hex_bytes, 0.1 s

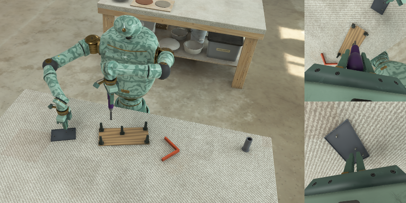R -431 1384 1355, 2 100 1, 15 -2 99, 8. L -153 1131 1333, -1 100 0, -39 0 92, 35. Base. Camera 1441, 5 65 76, 100 -7 0

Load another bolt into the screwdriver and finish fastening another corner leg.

80280C7FE7FD8085FBD56800800800800800800C5A800800800
